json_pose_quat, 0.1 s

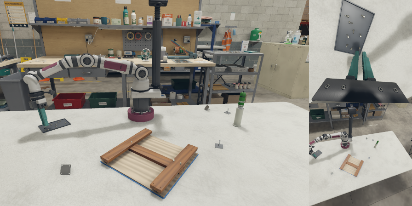R 139 -521 807, 10 11 -99, 64 75 15, 10. Camera 1093 -66 1278, -92 13 -36, 13 99 2
{"arm": {"position": [0.139, -0.521, 0.807], "rotation": [0.028, 0.343, 0.936, 0.072], "gripper": 0.010}}

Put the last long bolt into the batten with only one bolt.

{"arm": {"position": [0.139, -0.521, 0.798], "rotation": [0.030, 0.354, 0.932, 0.075]}}
